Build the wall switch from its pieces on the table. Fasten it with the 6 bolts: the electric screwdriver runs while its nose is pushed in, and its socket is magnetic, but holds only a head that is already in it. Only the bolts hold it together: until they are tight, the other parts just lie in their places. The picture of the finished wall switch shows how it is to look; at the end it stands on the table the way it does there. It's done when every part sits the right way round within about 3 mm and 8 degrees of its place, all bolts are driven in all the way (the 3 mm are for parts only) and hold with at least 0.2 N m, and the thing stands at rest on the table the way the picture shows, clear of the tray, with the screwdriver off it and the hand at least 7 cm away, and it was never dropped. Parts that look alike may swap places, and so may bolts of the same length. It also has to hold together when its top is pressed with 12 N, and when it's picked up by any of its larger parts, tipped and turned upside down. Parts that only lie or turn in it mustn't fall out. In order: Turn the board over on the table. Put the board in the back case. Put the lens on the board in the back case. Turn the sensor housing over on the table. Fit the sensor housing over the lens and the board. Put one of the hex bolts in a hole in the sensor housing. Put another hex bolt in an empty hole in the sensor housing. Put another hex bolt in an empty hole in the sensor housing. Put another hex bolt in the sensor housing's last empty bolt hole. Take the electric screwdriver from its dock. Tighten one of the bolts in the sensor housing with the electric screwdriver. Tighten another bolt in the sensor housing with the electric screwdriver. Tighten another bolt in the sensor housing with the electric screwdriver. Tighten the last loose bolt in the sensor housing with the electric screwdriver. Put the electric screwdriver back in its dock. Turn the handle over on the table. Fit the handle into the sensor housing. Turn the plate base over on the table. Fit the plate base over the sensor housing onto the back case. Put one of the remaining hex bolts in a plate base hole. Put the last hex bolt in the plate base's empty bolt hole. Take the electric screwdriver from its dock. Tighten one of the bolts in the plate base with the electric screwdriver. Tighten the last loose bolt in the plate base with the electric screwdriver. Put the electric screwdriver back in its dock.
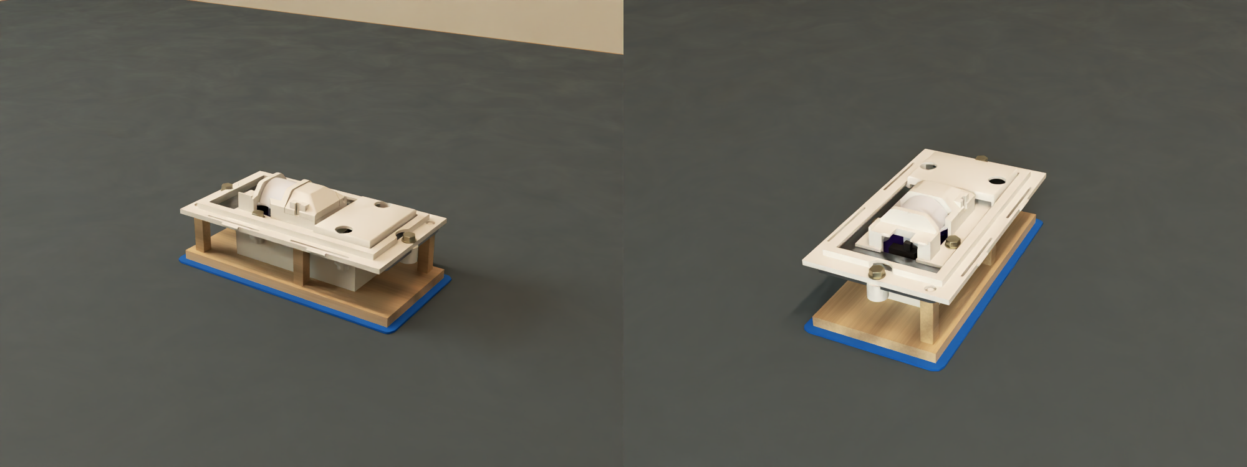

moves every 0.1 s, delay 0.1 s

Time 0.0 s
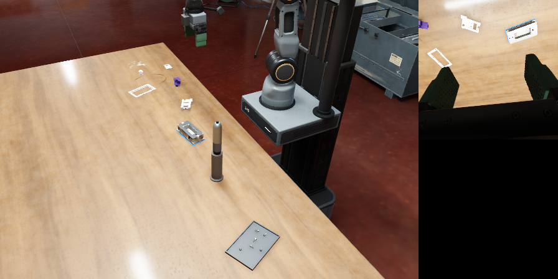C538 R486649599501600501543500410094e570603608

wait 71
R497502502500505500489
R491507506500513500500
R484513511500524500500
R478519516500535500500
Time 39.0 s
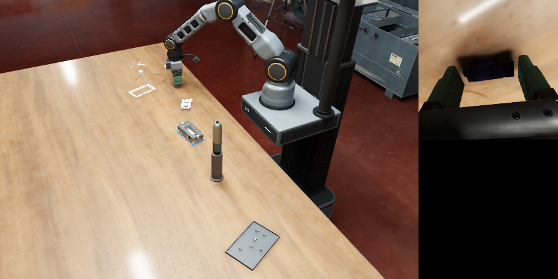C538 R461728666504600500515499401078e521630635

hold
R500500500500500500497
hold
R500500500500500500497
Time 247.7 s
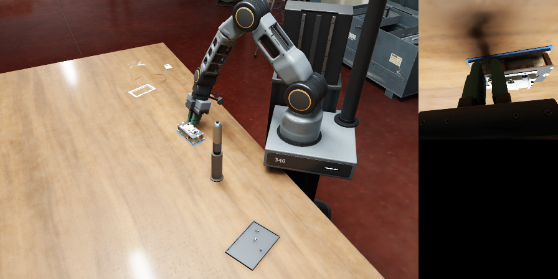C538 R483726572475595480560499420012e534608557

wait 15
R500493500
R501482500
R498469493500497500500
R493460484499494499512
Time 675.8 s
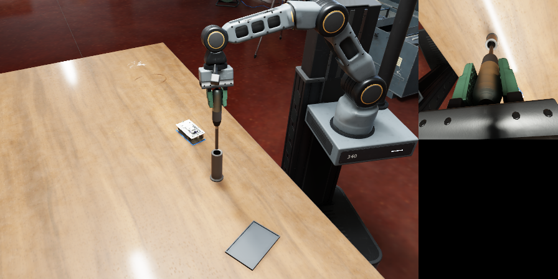C538 R505653499504597474401501487030e585600529

R474512549501533500500
R476516552501534500500
R479517554501534501500
R482517555500533501500
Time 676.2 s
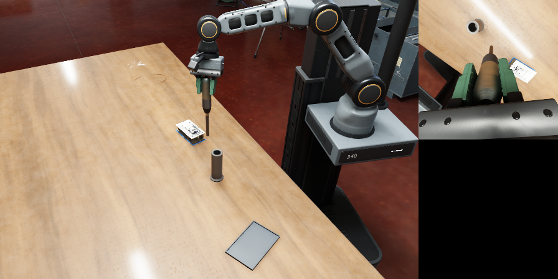C538 R495658519492597477406501534030e582602536

R485516557499533501500
R487517558499533501500
R490522547500527501500
R494528531500518501500
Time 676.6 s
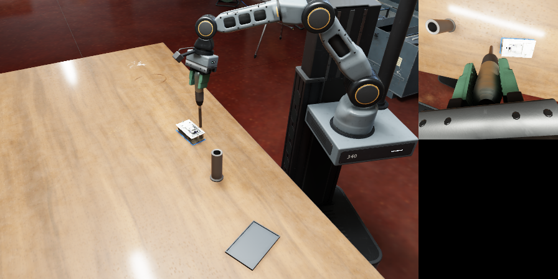C538 R489664540482597481429500570030e581603542

R497528515500510500500
R499523505
R500513500
hold
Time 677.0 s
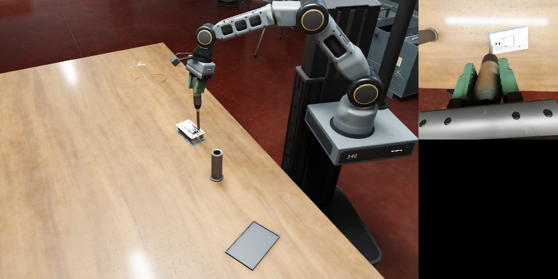C538 R487676548479597485442500581030e578606545

hold
hold
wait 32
R499501501
R498502501
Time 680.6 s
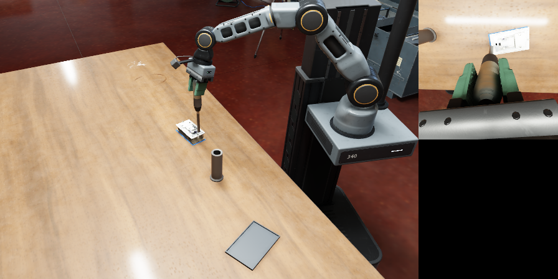C538 R487677548479597485442500581030e578606545

R498503501
R499503500
R500504500
R500504500
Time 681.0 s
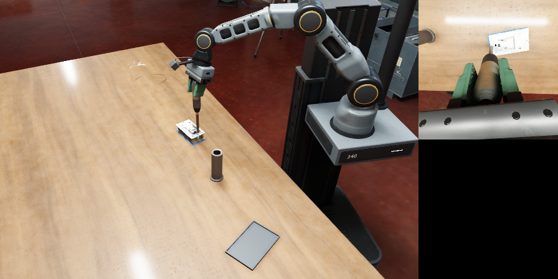C538 R486678549479597485442500581030e577607545

R500503500
hold
R500501500
R500501500
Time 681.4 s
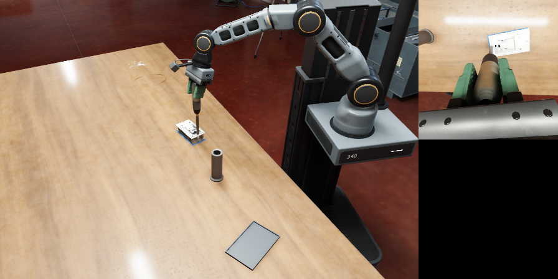C538 R486680549479597485442500581030e577607545

R501502500
R500499500
hold
hold
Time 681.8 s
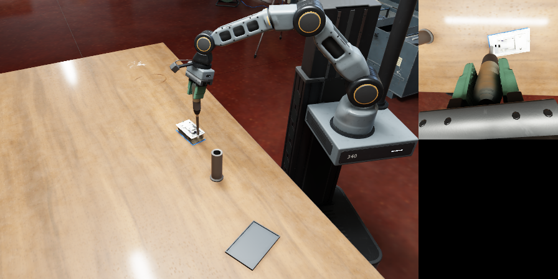C538 R486680549479597485442500581030e577607545

hold
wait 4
R500500499
hold
R500500498
